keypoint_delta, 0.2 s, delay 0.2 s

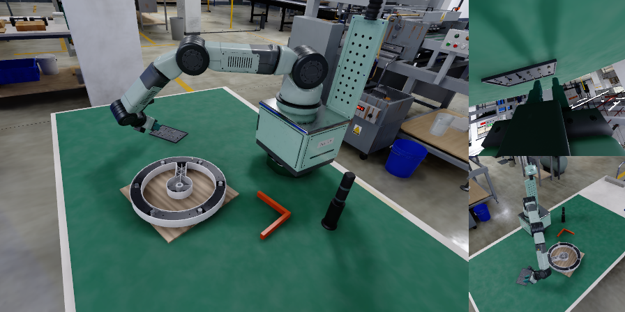R -316 567 987, 22 64 74, -92 -12 37, 23. Camera 616, 4 58 81, 100 -6 0

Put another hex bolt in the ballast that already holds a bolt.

R494507503506493505497492508
